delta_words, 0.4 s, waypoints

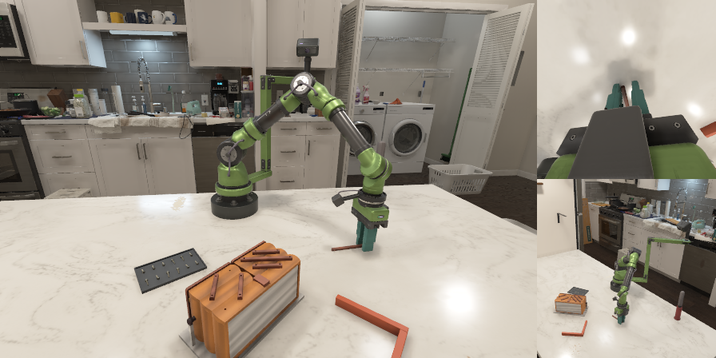R 266 402 616, 0 100 0, 21 0 -98, 20. Camera 417, 0 33 94, 100 0 0

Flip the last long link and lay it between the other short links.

R left 1 up 8 away 4 tipaway 0
